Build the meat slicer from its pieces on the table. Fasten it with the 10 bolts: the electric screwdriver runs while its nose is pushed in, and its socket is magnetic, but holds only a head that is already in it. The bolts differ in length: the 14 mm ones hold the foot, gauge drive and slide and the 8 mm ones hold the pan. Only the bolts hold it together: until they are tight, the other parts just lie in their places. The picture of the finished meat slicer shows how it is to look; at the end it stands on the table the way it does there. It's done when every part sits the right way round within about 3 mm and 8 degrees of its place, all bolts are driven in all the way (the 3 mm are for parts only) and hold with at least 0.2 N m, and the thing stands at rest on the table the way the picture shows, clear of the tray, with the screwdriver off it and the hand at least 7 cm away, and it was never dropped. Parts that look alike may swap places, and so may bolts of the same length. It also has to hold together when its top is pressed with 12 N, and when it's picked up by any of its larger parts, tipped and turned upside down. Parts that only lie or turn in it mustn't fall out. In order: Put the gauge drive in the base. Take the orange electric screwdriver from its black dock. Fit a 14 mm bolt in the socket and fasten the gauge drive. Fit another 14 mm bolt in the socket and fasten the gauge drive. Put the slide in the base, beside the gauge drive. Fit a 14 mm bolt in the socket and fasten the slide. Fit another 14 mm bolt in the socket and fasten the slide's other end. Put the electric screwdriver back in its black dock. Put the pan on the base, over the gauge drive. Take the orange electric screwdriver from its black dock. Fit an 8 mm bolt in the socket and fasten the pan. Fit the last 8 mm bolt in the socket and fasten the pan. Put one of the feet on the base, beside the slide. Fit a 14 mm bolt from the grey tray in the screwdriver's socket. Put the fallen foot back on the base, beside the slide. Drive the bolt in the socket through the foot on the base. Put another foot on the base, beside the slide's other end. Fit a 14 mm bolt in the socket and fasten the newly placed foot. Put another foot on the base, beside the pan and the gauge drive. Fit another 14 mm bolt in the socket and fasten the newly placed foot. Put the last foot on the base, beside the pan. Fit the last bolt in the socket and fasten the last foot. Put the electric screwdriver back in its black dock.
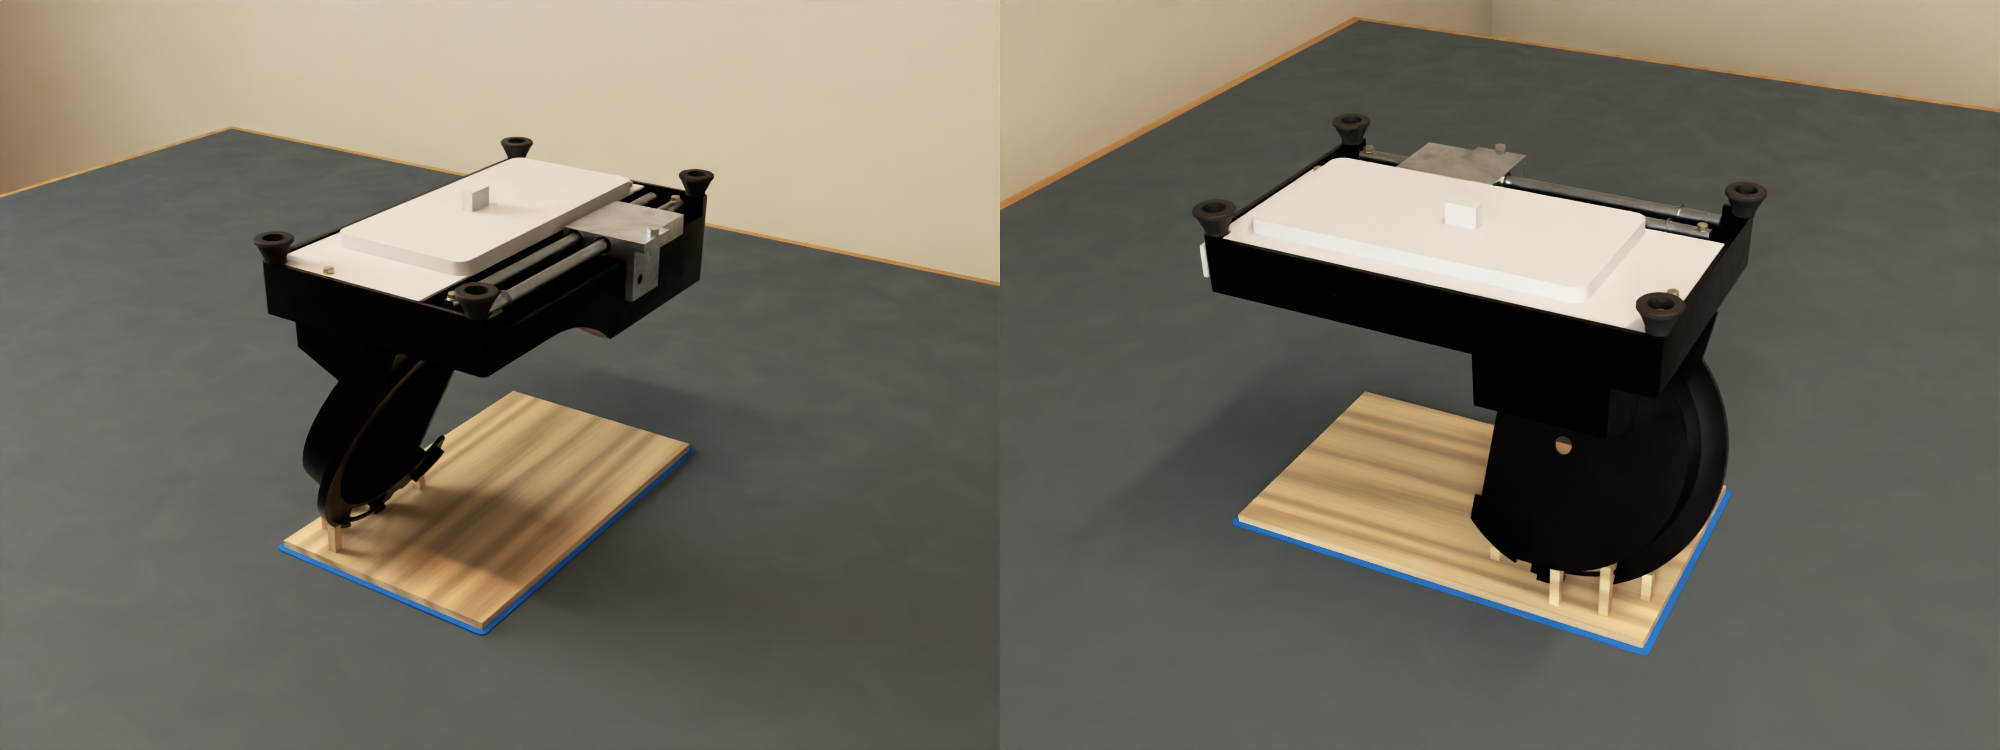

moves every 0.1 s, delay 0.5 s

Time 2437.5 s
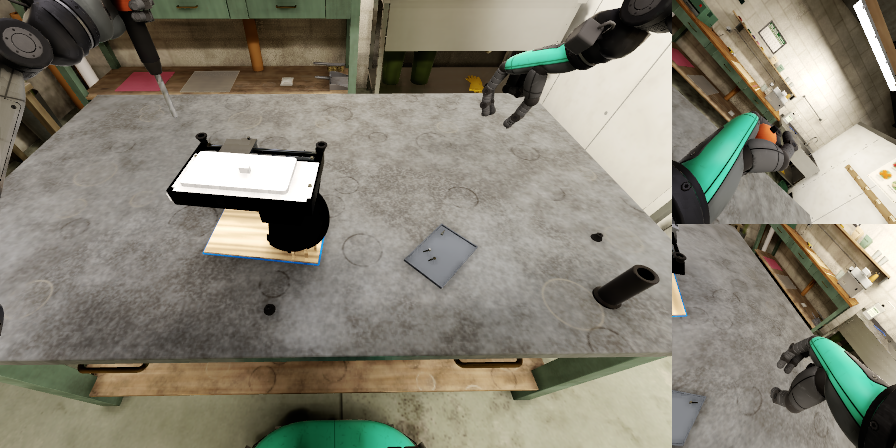C551 R579570373495600504450494586030t515524624i524570625m506569626r490540566l479539559e612538271 L437521385586491550551508414000t536437603i520464570m506466569r491468564l478468559e401572268

hold
Ll500492489
Lr500488490
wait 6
Lm499491490r501488491
hold
Li502490486
Lr500488490
hold
hold
Lm500491490
hold
hold
Lm500491489
hold
hold
hold
hold
hold
Lm501492488
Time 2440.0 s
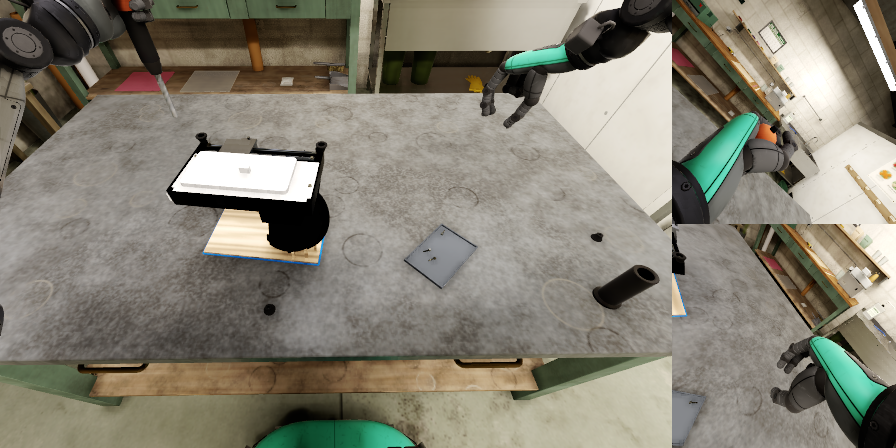C551 R579570373495600504450494586030t515524624i524570625m506569626r490540566l479539559e612538271 L437521385586491550551508414000t536437603i520464570m506466570r491468564l478468560e401572268

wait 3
Rt500499500i500501500 Lm500491489l500492489
Rt500493501i499508502m499493495
Rt500481502i497521502m499481481
Rt500474500i495526500m500475462
Rt500474498i493523497m501483461
Rt500481497i494516496m501496474
Rm501499489 Lm499491489
Rm500500494
Ri500501500
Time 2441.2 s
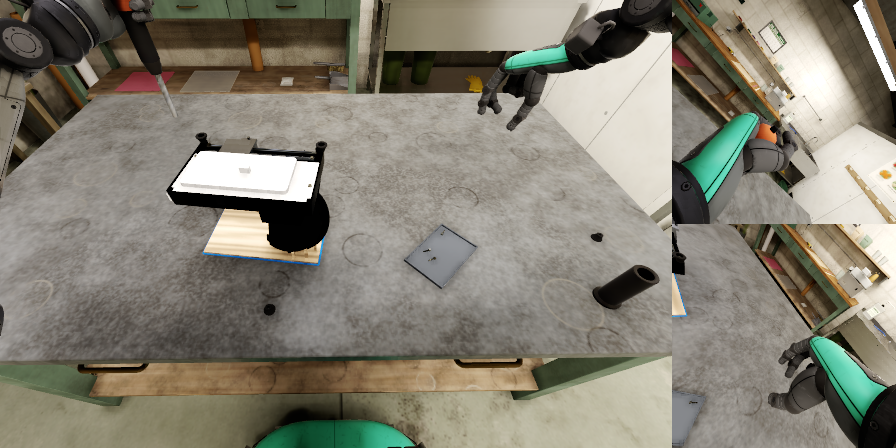C551 R579570373495600504450494586043t515512626i522585628m505554612r490540566l479539559e612538271 L437521385586491550551508414000t536437603i520464570m506466569r491468564l478468560e401572268

hold
Rm500500499 Lm500491490r500488489
hold
hold
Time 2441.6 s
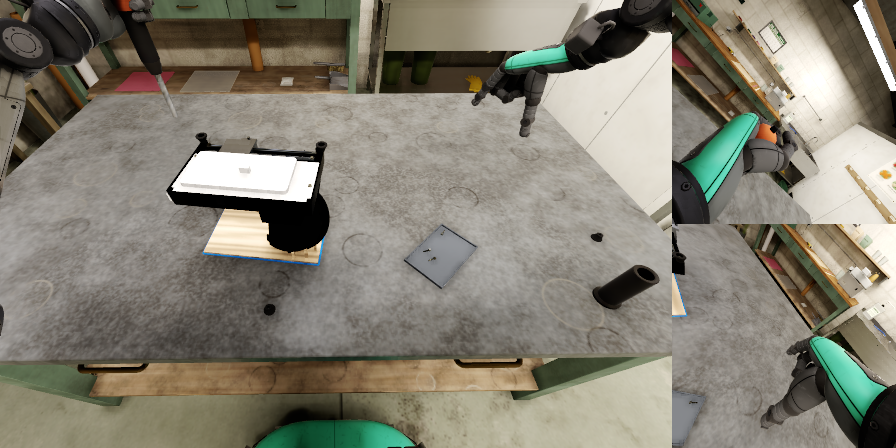C551 R579570373495600504450494586071t515489623i515605624m506544578r490540566l479539559e612538271 L437521385586491550551508414000t536437603i520464570m505466569r491468564l478468560e401572268

hold
hold
Lr500488490
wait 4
R500500499t500502501i500498501 L500499498m500490490
R498505495t500504501i500495501 L501499493
R495512491500501500500t500505501 L501500485500501501500
R491521483500502500500t500507501i500494501 L502500472501502502500
R487528476500503500500i500494500 L502500460501502503500
R485535472500504499500i500494500 L503502453501502503500
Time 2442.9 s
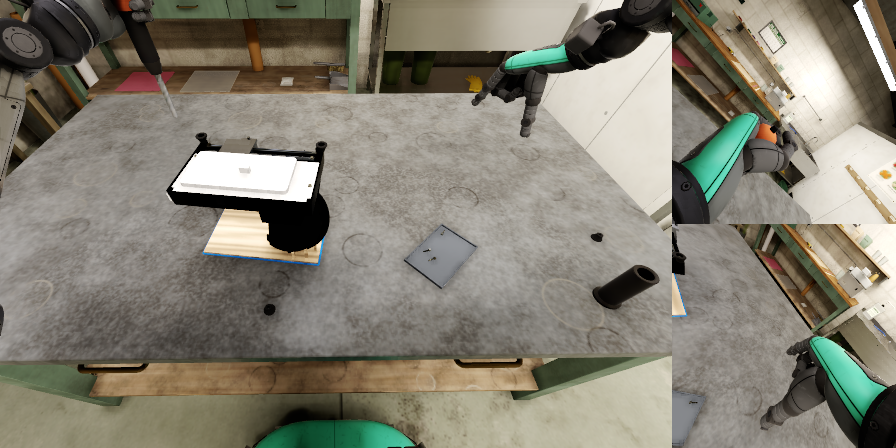C551 R579570373495600504450494586071t515488623i515605624m506544574r490540566l479539559e612538271 L437521385586491550551508414000t536437603i520464570m505466570r491468564l478468560e400572267

R484538470500504499500i500495500 L503502452501503503500
R484539470500504500500i500495498e511502480 L502503451502503503500
R485538472500504500500i500494496 L501503449502503504500
R485538472500504500500t500500499i500494493 L502504448501504504500
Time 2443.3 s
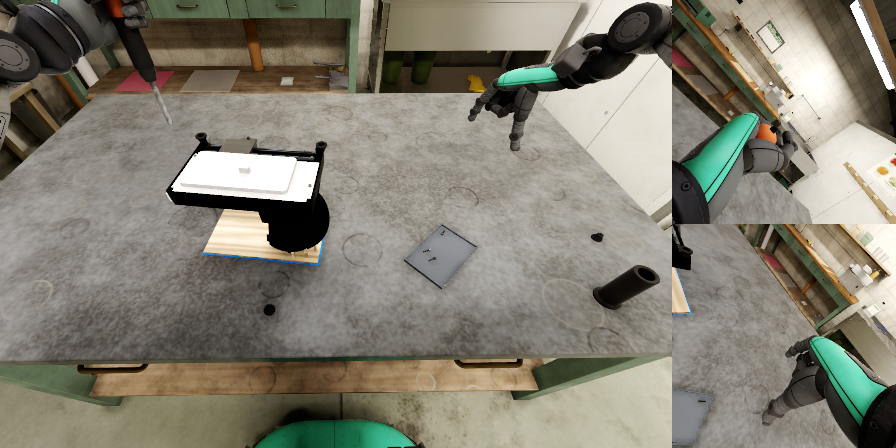C551 R576577368495600504451495587062t515494624i515598625m506544574r490540566l479539559e615539267 L437522376587492549549509413000t536437603i520464570m505465570r491468564l478468559e398574262

R485539471500504500500t500503499i500496492 L504505448502504504500l501492488
R484539471500504500500t500504500i500496493 L509509454503505505500m500491489
R484538472500504500500t500505500i500496492 L515514462504507507500
R485537473500503499500t500505498i500496492 L523519470505510509500
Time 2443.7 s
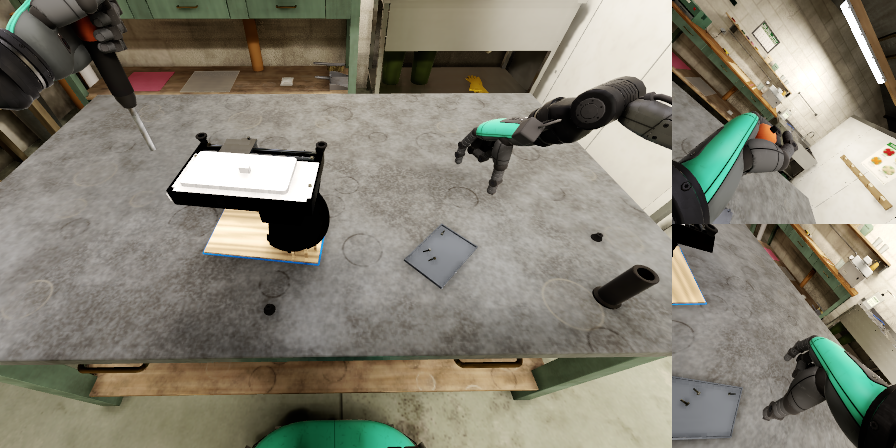C551 R570593356497600504457495590054t515497625i515589624m506544574r490540566l479539559e620542258 L438523355588494547547513413000t536437603i520464570m505465570r491468564l478468559e391577246

R486534474500503499500t500504496i501496494 L529524475506512511500l500492489
R488527479500503500500t500506492i501495497 L533527477506512513500
R492518486t500505492i501495499 L534529478507512513500
R496509493t500505492i501495500 L534530478507513513500
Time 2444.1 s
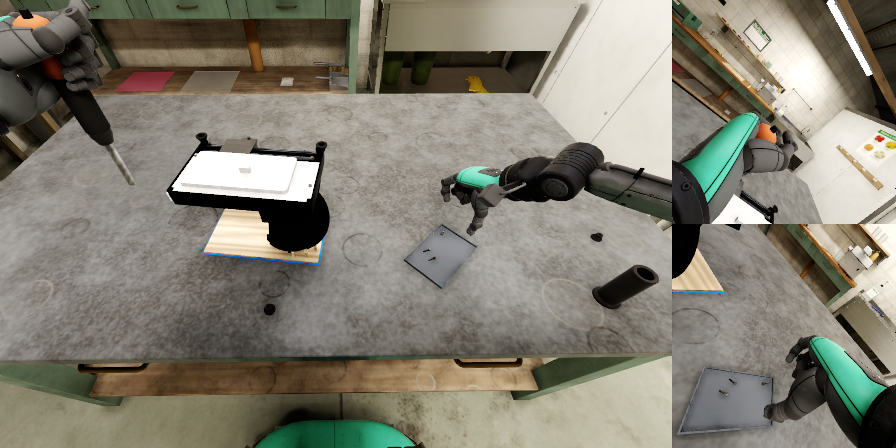C551 R563610344497600504463495593047t515500624i515582615m506544574r490540566l479539559e622545253 L440527335591498542541519411000t536437603i520464570m505465570r491468564l478468559e389580227

Rt500504492i501495500 L533530477507513513500
Rt500505493i500495500 L533530478507512514500
Rt501505494i500495500 L533530478507512514500
Rt501504497i500495501 L533529478507512513500
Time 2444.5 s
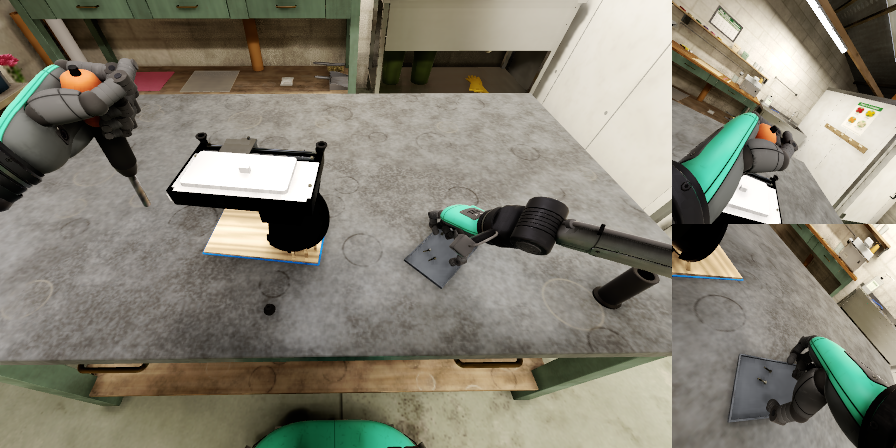C551 R557624334498600505467495594037t515508619i516576607m506544574r490540566l479539559e622549250 L453538323596510528523532408000t536437603i520464570m506466569r491468564l478468559e394585218

Rt501505498i501496500 L533528478507512513500
Rt501505500i501495500 L532528478507512514500
Rt500505500i500495500 L531528478507512514500
Rt500504500i500495500 L532528478507511513500
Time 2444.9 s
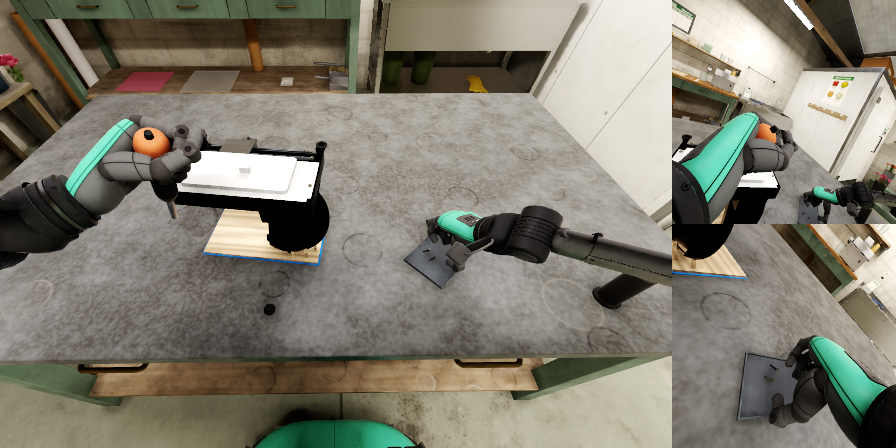C551 R556625333498600505467495594027t515514609i517570607m506544574r490540566l479539559e622550250 L467552313596526512500544410000t536437603i520464570m506466569r491468564l478468559e400589214

Rt500505500i500495500 L533528478507511513500
Rt501505500i501495500 L534529477507512513500
Rt501505500 L535528477507512514500
Rt500505500 L534528477507511514500
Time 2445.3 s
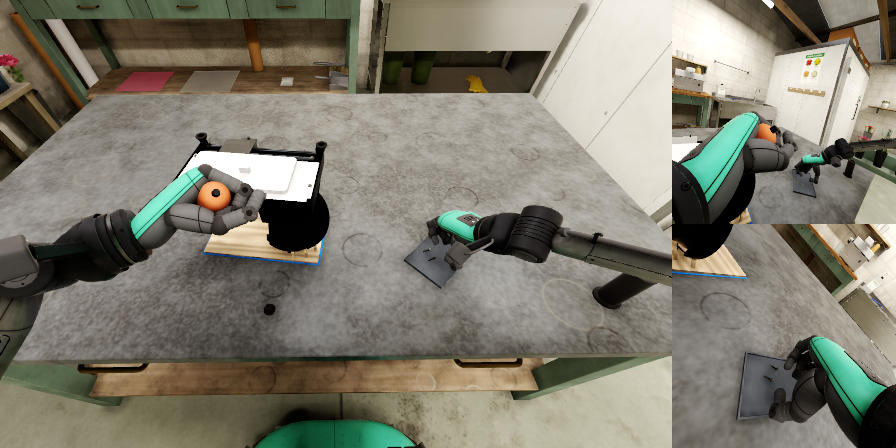C551 R556625333498600505467495594018t517520607i518564608m506543574r490540566l479539559e622550250 L481566303590543499475551417000t536437603i520464570m506466569r491468564l478468559e401590212

Rt500505500i500499500 L533528477507511513500m500490490
Rt500505500 L533528478508511513500i501490486e513510513
Rt501505500 L533529479508511513500
Rt501505500 L534529478508511513500r499488491l501491490
